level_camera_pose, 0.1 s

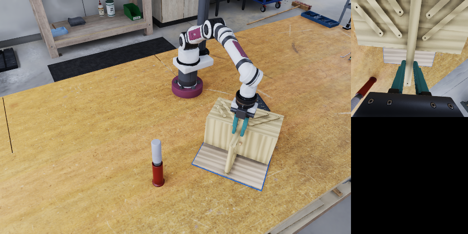R 238 704 703, 0 100 0, 90 0 -44, 20. Camera 880, 1 67 74, 100 -1 0
R559676426500600500590500456020

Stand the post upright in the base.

R559676426500600500590500456000
